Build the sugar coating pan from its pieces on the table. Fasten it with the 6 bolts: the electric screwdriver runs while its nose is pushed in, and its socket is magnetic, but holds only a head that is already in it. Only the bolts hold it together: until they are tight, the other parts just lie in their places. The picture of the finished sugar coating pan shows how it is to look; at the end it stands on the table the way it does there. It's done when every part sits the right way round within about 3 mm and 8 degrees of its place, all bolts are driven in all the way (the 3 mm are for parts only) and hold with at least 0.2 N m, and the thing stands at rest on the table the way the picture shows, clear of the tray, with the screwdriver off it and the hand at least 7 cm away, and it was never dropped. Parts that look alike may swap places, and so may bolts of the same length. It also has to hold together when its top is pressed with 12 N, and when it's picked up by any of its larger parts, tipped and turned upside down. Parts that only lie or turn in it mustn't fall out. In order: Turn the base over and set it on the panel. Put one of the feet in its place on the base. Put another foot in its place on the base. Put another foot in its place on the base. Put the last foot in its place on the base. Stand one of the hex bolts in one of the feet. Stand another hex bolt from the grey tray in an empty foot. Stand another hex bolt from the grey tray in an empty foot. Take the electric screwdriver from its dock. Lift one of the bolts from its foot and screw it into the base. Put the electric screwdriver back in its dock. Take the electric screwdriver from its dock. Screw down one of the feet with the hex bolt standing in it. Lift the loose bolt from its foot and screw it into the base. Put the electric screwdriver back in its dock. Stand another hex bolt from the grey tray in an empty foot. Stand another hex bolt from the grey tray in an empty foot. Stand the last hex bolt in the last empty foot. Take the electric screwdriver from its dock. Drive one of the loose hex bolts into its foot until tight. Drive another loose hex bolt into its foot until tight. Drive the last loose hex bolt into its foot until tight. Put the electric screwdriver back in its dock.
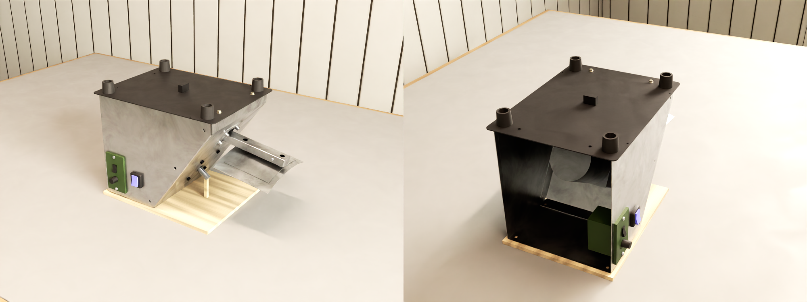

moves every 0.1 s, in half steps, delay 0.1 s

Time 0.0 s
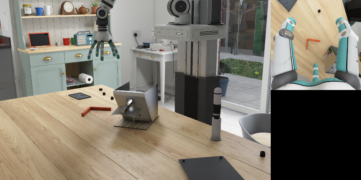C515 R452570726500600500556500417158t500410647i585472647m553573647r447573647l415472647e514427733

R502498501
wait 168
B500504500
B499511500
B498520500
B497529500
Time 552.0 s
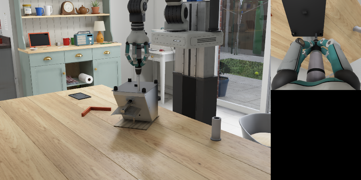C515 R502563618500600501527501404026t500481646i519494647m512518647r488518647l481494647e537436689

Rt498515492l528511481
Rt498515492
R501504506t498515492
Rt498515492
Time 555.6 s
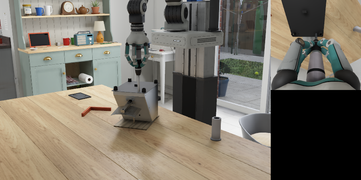C515 R502564618500600502527501404026t500481646i519494647m512518647r488518647l481494647e536437689

Rt498515492
Rt498515492
R501506503t498515492
Rt498515492
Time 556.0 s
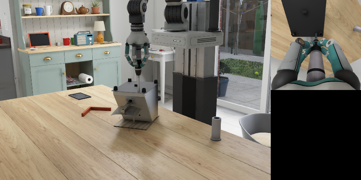C515 R502564618500600502527501404026t500481646i519494647m512518647r488518647l481494647e536437689

Rt498515492
Rt498515492
Rt498515492
Rt498515491
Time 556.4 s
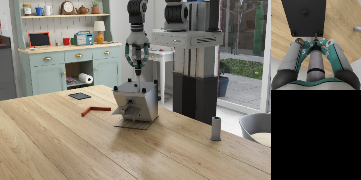C515 R502564618500600502527502404026t500481646i519494647m512518647r488518647l481494647e536437689

Rt498515492
R501506506t498515492
Rt498515492l528511480
R501506503t498515492i480519484m472482479r512470479l531498481
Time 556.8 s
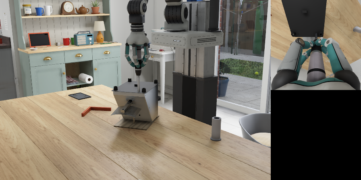C515 R502564618500600502528502404026t500481646i515487646m518511646r497522646l480505646e536437689

Rt499515491i486525486m468488480r505466479l532487481
R501506503t499515492i486526486m467489480r503466481l531485483
Rt499515491i486527485m467489480r502468482l532486482
Rt499516491i486528485m467489480r503468482l533487481
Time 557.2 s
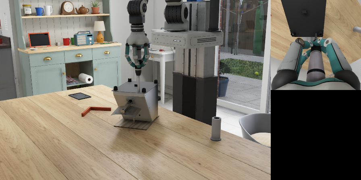C515 R502564618501600502528501404025t500480646i515487646m517511646r496521646l479501646e536437688

Rt499516491r506468481
Rt499517491i482522485m476483481r514472481l534499480
Rt499517490i481507487m488478483r525478479l528516480
Rt498518490i485492495m493476485r528482480l520526484
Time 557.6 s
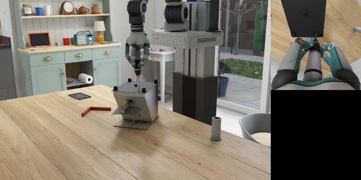C515 R502564618501600502527502404027t500480646i514513640m499520644r479509646l487481645e536437688

R501508503t498519489i488485497m494475485r528484481l519529483
Rt498519489i486483496m494475484r528484481l518530483
Rt498519489i484482495m493474484r528484481l518532482
R501508506t498519488i482481494m493474483r528484480l517534481
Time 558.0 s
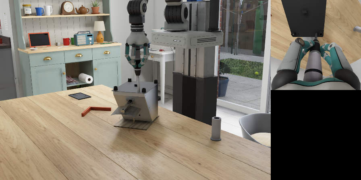C515 R502564618500600502527502404025t500479646i516510641m503520645r482512646l486484645e536437688

Rt498519489i480479494m493473483r528483480l517535481
Rt498520489i479478493r528483480l517536481
Rt498520488i477479491m492473482l517535480
Rt498520488i475480490m491473482r527482479l518534480
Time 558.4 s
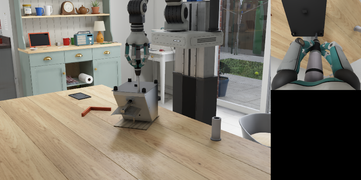C515 R502564618500600501527501404025t500479647i518507643m507519646r485515647l484486646e536437689

Rt498520488i474482489
Rt498520488m486475482r522478479l521529480
R499508502t498518489i477494489m479484484r512471480l532509478
Rt498518489i486507492m476491487r504469482l528485487
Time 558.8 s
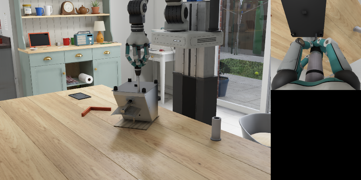C515 R502564618500600502527502404024t500481645i512486644m518506644r502522644l484518639e536437689

Rt498518489i486510492m475493487r503469482l525477491
R501508506t498519488i487513491m473494487r502469482l525474490
Rt499520488i486515491m473495487r502469482l526471490
Rt499520488i487516490m472495487r501468482l527468489
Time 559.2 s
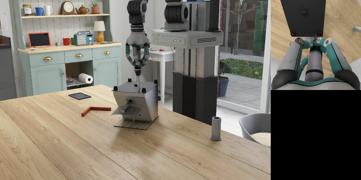C515 R502564618501600501527501404023t500480646i513487645m517508644r500521644l483515641e536437689

Rt499520488i487518490m472496486r501468482l528466488
R497508505t499520488i487519490m471496487r501467482
Rt499520487i487520489m472496486r501467480
Rt499521487r502466480
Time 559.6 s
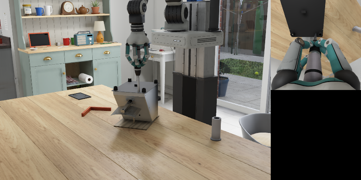C515 R502564618501600501527501404022t500480646i514490645m514510645r496520646l480513642e536437689

Rt499521488i488519490m474495487r503466480l532470486
Rt499521487l534471485
Rt499522487i488512491m478495488r507467479l536474484
Rt499524486i490503494m484493490r508470480l537477483
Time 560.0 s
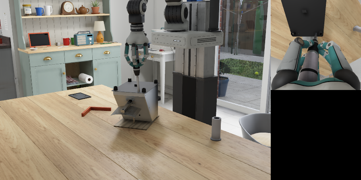C515 R502564618500600501527501404022t500476647i513504642m503514643r489516646l476506644e536437689

R504504505502500501500t499526485i494495498m491493493r507473481l536479483
R507498505502500501500t498527485i495496499m495480488r506477485
R505496503502500501500t498527484i495496499m495480487r507477485
Rt498528483i494495498m497487492r506478485
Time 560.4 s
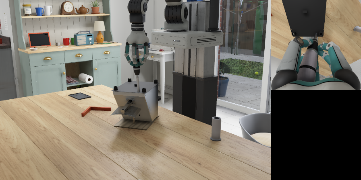C515 R502563618499600502527502404021t500473648i512504643m502512642r490513645l477503645e537437689

Rt498530483m495490493r505479487
Rt498531482i493496497r504481487
Rt498531483i493495498m494491493r504481488
Rt498531482i493494498m493492493
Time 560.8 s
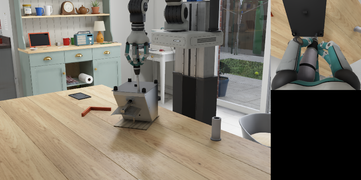C515 R502563618499600503527503404020t500472649i513501643m503510642r491511644l478503645e537437689

Rt499531482i493493498r504482488
Rt499531482i492492498m492493493
Rt499531482r504482489
Rt499531482i492491498m491493492
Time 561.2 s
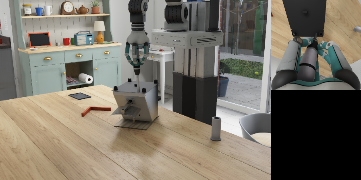C515 R502563618499600502527503404020t500471649i513501643m503511642r491511644l478503645e537437689

Rt499531482i492490498m491494493
Rt499532482i490495496m493485489r503485491l533481484
Rt499533482i482501491r512484486l528481486
Rt499533481i480501490m493492493l524478488
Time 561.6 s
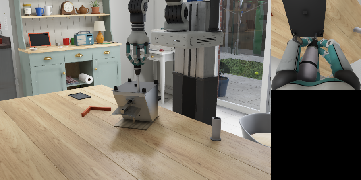C515 R502563618499600502528503404019t500469649i518495646m505509641r493510643l484504643e537437689

Rt499533482i481499491l525479488
Rt499533482m492492493
Rt499533482r510484487
Rt499533482
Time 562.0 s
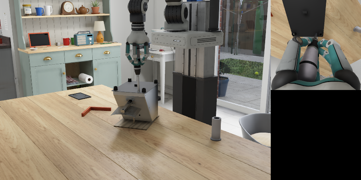C515 R502563618499600502527503404019t500469649i518496646m505509641r494510643l484504643e537437689

Rt499533481m491492492
Rt499533481
Rt499533482i481502491m491486489l526481488
Rt499533482l525481488
